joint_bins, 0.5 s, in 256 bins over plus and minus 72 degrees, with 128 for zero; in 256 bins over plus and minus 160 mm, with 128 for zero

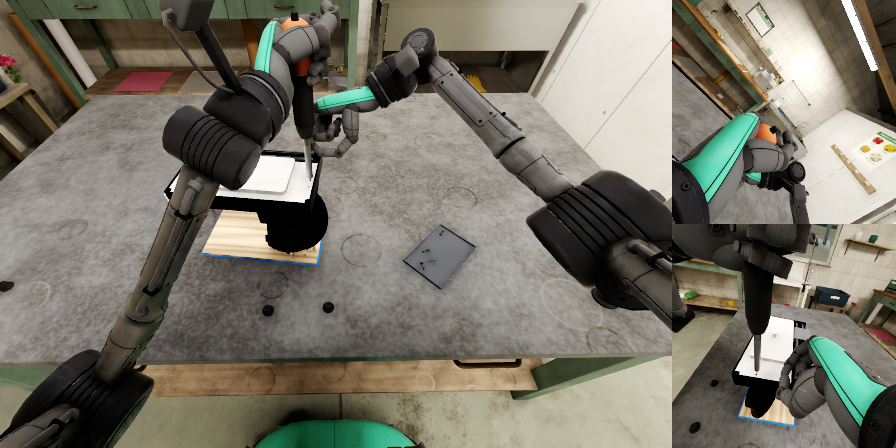R joints 73 15 -48 57 101 -83 -33, 551 19 218, -41 30 -86, 30 94 18, 0, tips 17 41 106, 19 51 107, 6 45 64, -10 42 57, -22 41 52. L joints 32 14 -29 127 1 -46 112, 533 -19 418, 45 -89 9, -88 -46 -9, 0, tips 36 -63 103, 20 -36 70, 6 -35 69, -9 -32 64, -22 -32 60. Torso joints 243. Base. Camera 137 -1 530, 64 -1 -77, -1 -100 0

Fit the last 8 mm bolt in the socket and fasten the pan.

128 128 128 128 128 128 128 0 128 128 128 128 128 128 128 128 128 128 128 128 128 128 128 127 129 128 128 128 129 128 0 128 128 128 128 128 128 128 128 128 128 128 128 128 128 128 128 128 128 128
